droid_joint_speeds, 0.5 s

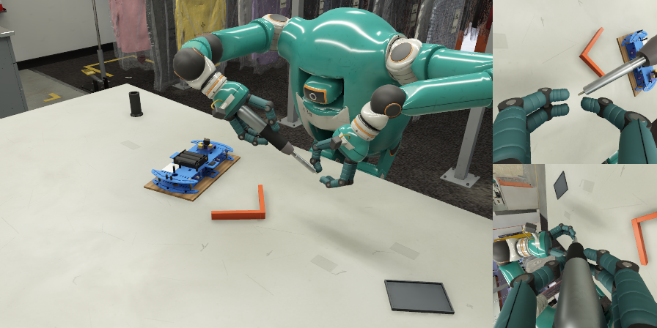R joints 116 27 -62 49 131 -83 113, 548 133 221, -39 68 -63, 22 -59 -78, 21, tips 0 -19 145, 12 20 147, -12 18 146. L joints 73 98 -47 122 -75 51 -56, 484 239 116, 27 -47 -84, -20 -88 43, 14, tips 0 17 129, 12 -15 131, -12 -15 131. Torso joints 374. Base. Camera 1273 739 651, -64 -60 -48, -68 73 0

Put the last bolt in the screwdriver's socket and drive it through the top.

[0.11, 0.20, -0.06, 0.01, -0.17, -0.26, -0.06, 0.95, 0.000, 0.000, 0.000, 0.000, 0.000, 0.000, 0.000, 0.000, 0.000, -0.17, 0.15, -0.03, 0.02, 0.11, -0.18, -0.22, 0.89, 0.000, 0.000, 0.000, 0.000, 0.000, 0.000, 0.000, 0.000, 0.000, 0.000, 0.000, 0.000, 0.000]
